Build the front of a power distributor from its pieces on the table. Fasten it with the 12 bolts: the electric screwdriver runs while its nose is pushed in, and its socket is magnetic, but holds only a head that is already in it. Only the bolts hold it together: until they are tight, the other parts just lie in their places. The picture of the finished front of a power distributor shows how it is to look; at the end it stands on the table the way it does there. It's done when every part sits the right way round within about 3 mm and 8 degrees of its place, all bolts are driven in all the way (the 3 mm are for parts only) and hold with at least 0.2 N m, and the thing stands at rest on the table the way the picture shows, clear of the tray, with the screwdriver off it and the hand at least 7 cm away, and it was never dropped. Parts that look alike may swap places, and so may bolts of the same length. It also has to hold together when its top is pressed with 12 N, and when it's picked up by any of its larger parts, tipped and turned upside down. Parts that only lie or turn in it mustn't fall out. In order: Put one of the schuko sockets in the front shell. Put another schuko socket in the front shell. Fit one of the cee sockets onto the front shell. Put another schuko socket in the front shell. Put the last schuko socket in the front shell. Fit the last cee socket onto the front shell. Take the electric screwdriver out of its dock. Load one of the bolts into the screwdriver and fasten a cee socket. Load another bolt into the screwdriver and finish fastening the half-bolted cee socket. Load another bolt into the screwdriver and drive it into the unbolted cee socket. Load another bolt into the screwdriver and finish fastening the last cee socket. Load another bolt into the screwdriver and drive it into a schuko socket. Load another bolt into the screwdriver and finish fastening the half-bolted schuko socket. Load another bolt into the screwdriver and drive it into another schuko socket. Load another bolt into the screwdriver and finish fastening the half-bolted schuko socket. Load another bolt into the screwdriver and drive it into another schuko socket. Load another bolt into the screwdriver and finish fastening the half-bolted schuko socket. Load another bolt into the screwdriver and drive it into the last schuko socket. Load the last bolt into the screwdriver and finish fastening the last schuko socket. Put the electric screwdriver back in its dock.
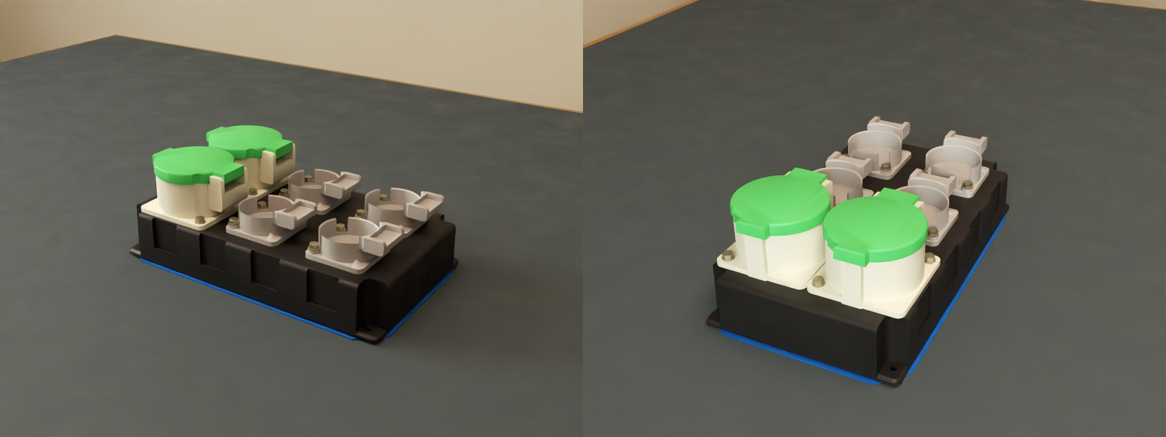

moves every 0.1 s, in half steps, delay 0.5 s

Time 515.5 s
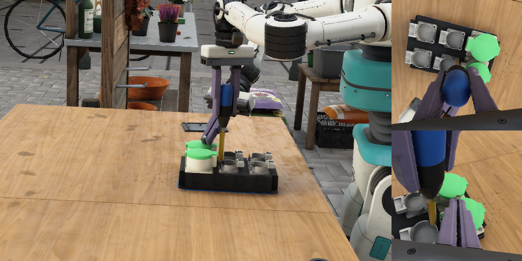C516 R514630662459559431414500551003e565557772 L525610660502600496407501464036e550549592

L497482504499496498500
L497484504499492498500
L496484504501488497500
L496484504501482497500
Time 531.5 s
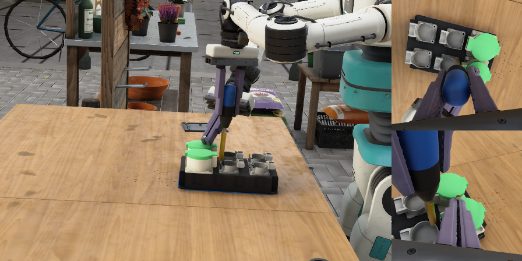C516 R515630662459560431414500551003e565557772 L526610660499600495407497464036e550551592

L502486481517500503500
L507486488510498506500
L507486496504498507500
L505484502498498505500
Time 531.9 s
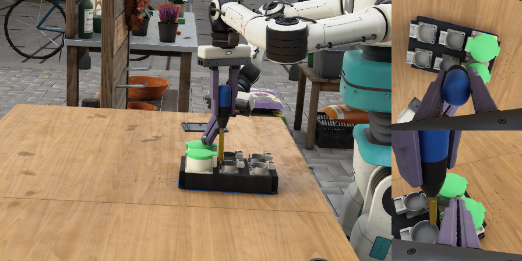C516 R515630662459559431414500551003e565557772 L524610659505600500407505465036e551551591

L503484505497498504500
L498484505496500500500
L496484504496500496500
L495484503
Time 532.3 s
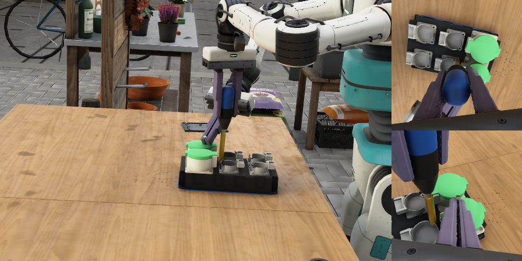C516 R515630662459559430414500551003e565557772 L525610657500600506406502465036e555551584

L498482501
hold
L500482500500500500500
hold
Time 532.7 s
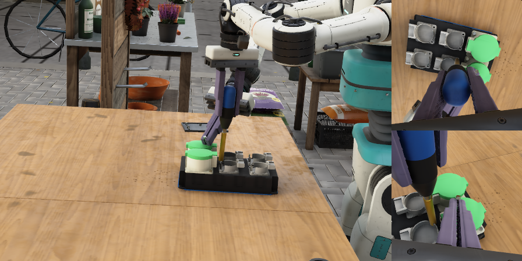C516 R515630662459559431414500551003e565557772 L526610658499600502406500465036e553551586

hold
L497482499
hold
hold
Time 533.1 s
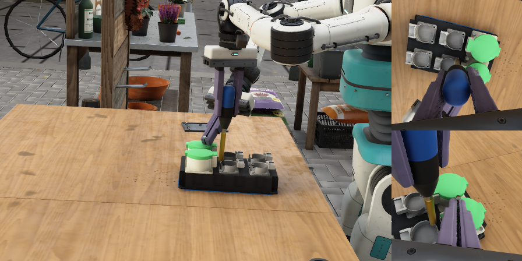C516 R515630662459559431414500551003e565557772 L526610658499600501406500465036e553551587

hold
hold
hold
hold
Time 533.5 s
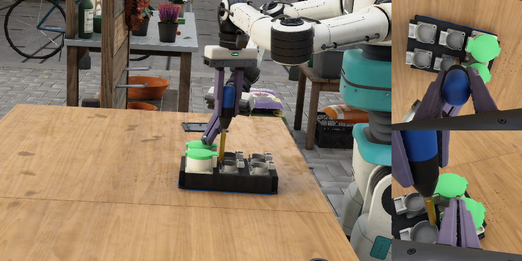C516 R515630662459559431414500551003e565557772 L526610658500600501406500465036e553551587

hold
hold
hold
hold
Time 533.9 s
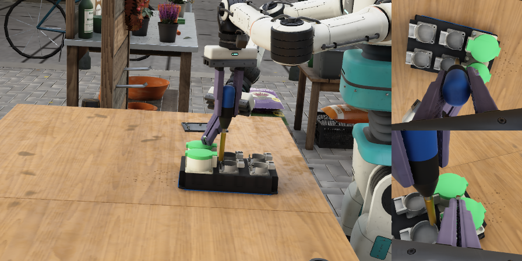C516 R515630662459559431414500551003e565557772 L526610658500600501406500465036e553551587

hold
hold
hold
hold
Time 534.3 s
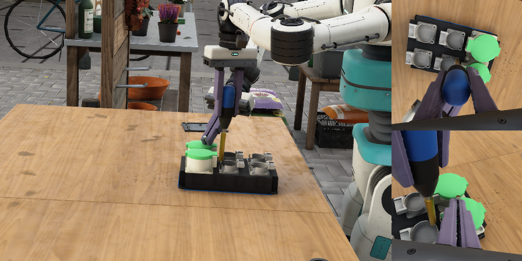C516 R515630662459559431414500551003e565557772 L526610658500600501406500465036e553551587

hold
hold
hold
hold
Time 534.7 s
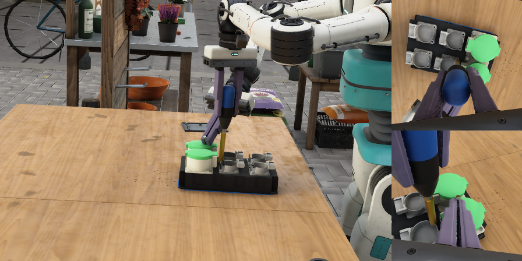C516 R515630662459559431414500551003e565557772 L526610658500600501406500465036e553551587

hold
hold
hold
hold
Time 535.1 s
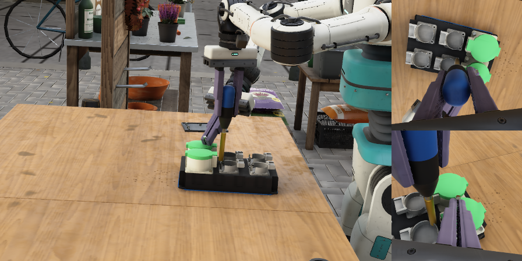C516 R515630662459559431414500551003e565557772 L526610658500600502406500465036e553551587

hold
hold
hold
hold
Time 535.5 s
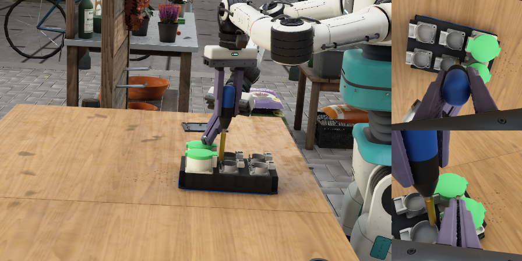C516 R515630662459559431414500551003e565557772 L526610658500600501406500465036e553551587

hold
hold
hold
hold
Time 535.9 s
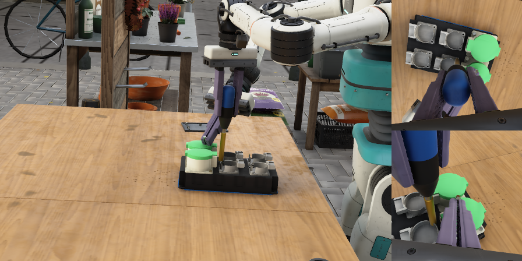C516 R515630662459559431414500551003e565557772 L526610658500600501406500465036e553551587

hold
hold
hold
hold
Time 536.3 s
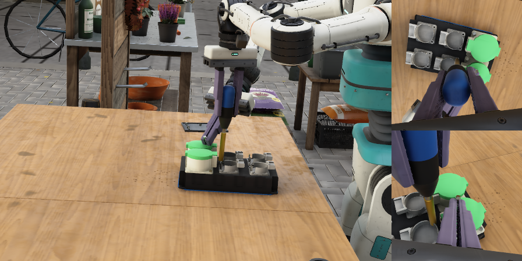C516 R515630662459559431414500551003e565557772 L526610658500600501406500465036e553551587

hold
hold
hold
hold
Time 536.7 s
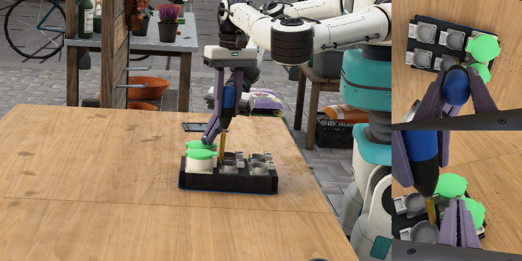C516 R515630662459559431414500551003e565557772 L526610658500600501406500465036e553551587

hold
hold
hold
hold
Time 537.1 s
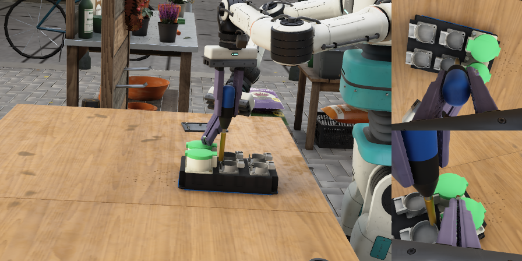C516 R515630662459559431414500551003e565557772 L526610658500600501406500465036e553551587

hold
hold
hold
hold
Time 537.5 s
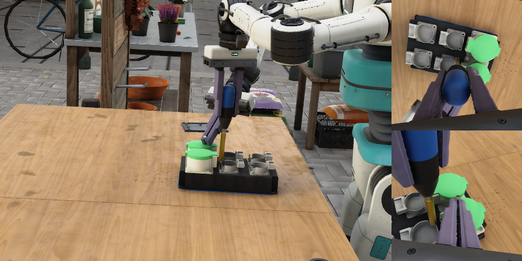C516 R515630662459559431414500551003e565557772 L526610658500600502406500465036e553551587

hold
hold
hold
hold
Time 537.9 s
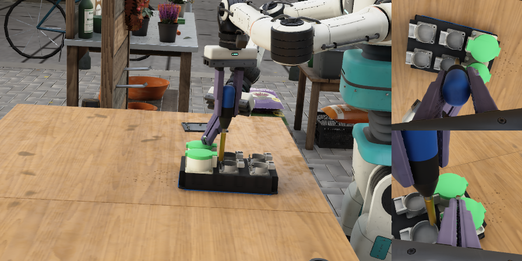C516 R515630662459559431414500551003e565557772 L526610658500600501406500465036e553551587

hold
hold
hold
hold
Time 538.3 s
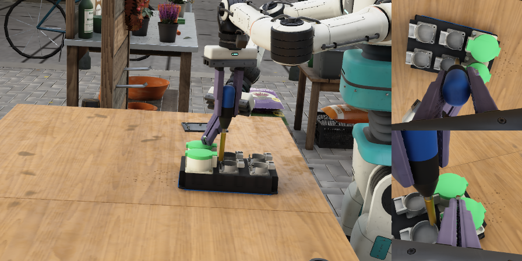C516 R515630662459559431414500551003e565557772 L526610658500600501406500465036e553551587

hold
hold
hold
hold
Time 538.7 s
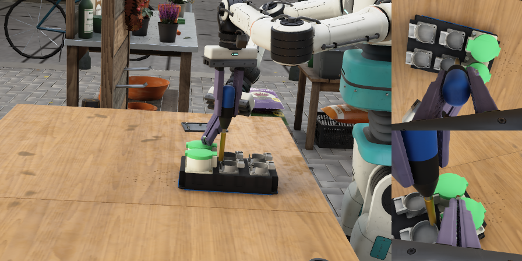C516 R515630662459559431414500551003e565557772 L526610658500600501406500465036e553551587

hold
hold
hold
hold
